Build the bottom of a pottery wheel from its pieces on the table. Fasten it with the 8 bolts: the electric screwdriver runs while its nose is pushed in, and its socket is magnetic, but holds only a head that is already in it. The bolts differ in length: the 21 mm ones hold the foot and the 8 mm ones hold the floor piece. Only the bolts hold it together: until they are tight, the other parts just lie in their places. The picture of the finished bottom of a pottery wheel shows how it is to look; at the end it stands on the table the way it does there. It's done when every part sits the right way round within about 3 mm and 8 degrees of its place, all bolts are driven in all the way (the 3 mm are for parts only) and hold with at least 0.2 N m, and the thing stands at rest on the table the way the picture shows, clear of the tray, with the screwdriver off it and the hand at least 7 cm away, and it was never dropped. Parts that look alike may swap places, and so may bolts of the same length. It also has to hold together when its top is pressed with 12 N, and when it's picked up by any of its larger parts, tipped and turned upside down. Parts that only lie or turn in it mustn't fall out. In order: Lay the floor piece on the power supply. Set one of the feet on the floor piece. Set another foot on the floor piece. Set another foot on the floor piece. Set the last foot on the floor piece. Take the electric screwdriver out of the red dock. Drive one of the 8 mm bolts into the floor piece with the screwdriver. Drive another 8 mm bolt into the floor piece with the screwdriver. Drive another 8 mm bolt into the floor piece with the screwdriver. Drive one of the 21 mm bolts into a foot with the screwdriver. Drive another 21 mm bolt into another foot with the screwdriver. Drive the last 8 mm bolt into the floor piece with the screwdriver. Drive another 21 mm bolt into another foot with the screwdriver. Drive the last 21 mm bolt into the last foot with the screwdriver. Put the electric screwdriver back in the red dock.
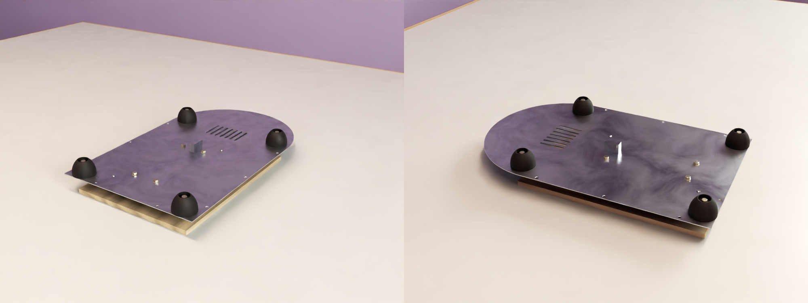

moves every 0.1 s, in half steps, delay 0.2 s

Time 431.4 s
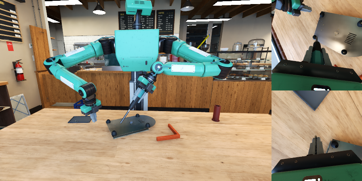C514 R439594435503597523573482566002e365512475 L502558426441578479568562539028e627515445

R551494459498580512500 L520500500486512509500
R553494460498580510500 L514500501491508504500
R555496462498582508500 L507500504493504503500
R553496462500584508500
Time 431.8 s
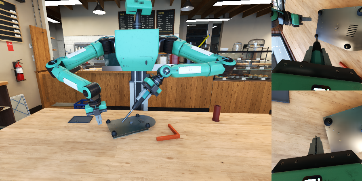C514 R448594427508598519597488522002e370515470 L506559425435572478567569526028e633513451

R551496461501582506500
R553494462503582505500
R553494462503582505500
R553494462503582505500e540520473
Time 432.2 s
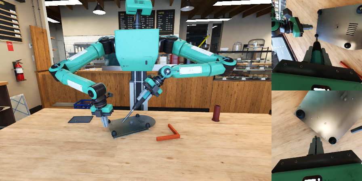C514 R461593418513598513590494457002e380522465 L506559426434571477567570524028e634513452

R553494462505582503500
R550490465506580501500
R548488475506570501500
R542484486502544500500
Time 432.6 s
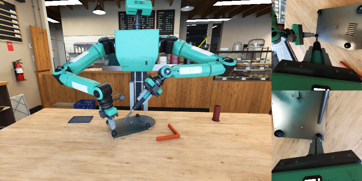C514 R470592411517598509557498418002e386525461 L506559425434571477567570524028e634513452

R532482494500518500500
R518484500 L500498502
R512488502
hold
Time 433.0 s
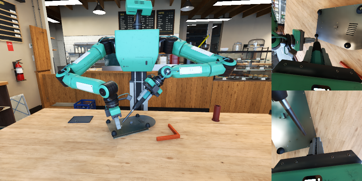C514 R478589408518598506533499405002e392528458 L506559426434571477567570524028e634513452

hold
hold
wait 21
R499498506
R498500510
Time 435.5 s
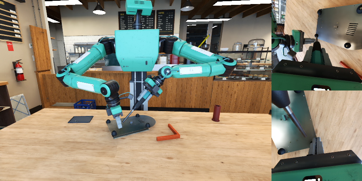C514 R479588408518598506533499406002e393528458 L506559425434571477567570524028e634513452

R494502517
R493502525
R492502527
R492502527
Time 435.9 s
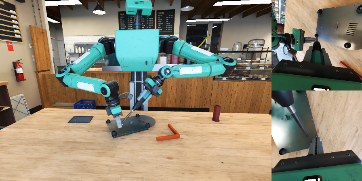C514 R479589410518598506533499406002e392528459 L506559425434571477567570524028e634513452

R495502524
R496502518
R498498510
hold
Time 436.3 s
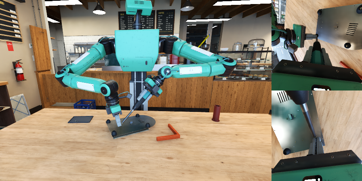C514 R478589415519598505533499406002e389529461 L506559425434571477567570524028e634513452

hold
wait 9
R502498500
R504498501
R504496503
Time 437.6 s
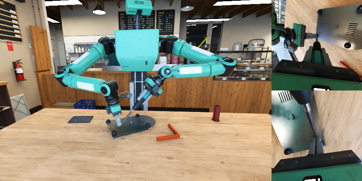C514 R477589415519598506533499406002e389529462 L506559425434571477567570524028e634513452

R503494505
R504494503
R504494503
R505492503
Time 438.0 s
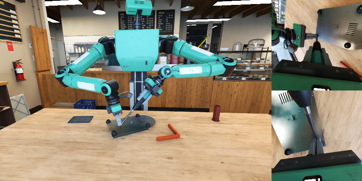C514 R478589415518598505533499406002e389529461 L506559425434571477567570524028e634513452

R500496502 L500498502
R500498502
hold
hold
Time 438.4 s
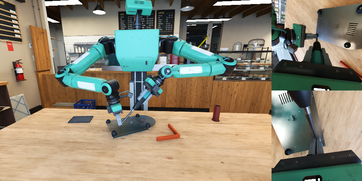C514 R478589415518598505533499406002e389529461 L507559425434571477567570524028e635513452

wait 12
L498498502500498500500
L498498502515482505500
L498498502534462513500
L500498502547450518500
L500498502549446518500
